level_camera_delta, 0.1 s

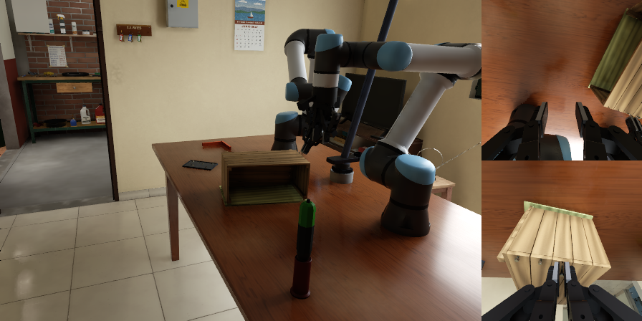R 264 369 1297, -43 89 -16, 38 2 -93, 6. L 258 259 1065, 1 100 0, -50 0 87, 39. Camera 561, 1 31 95, 100 -2 0

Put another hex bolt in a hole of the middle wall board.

R501504499503500501494 L500500500
